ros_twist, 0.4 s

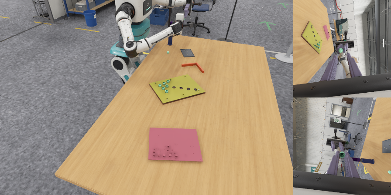R 432 -50 343, 0 100 -8, 2 -8 -100, 19. L 427 49 355, 0 -100 -9, 0 -9 100, 32. Base. Camera 644 -1460 783, -25 72 -64, 94 33 0

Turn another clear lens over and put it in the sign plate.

right_twist: {linear: {x: 0.021, y: -0.173, z: -0.123}, angular: {x: -0.64, y: -0.20, z: 0.04}}
right_gripper: {position: 0.000}
left_twist: {linear: {x: -0.012, y: 0.061, z: -0.035}, angular: {x: 0.62, y: -0.01, z: 0.00}}
left_gripper: {position: 0.032}
cmd_vel: {linear: {x: 0.000, y: 0.000}, angular: {z: 0.000}}
